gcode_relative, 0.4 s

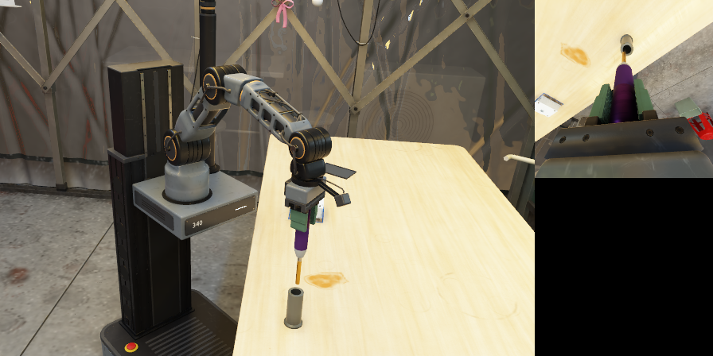R 600 -51 1050, 0 1 -100, 24 -97 -1, 32. Base. Camera 1265 -820 1613, -65 63 -41, 68 73 5

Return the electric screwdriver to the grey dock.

G91 G1 X4.9 Y-5.8 Z1.2 A-0.2 B-0.3 C-0.5 S0.6
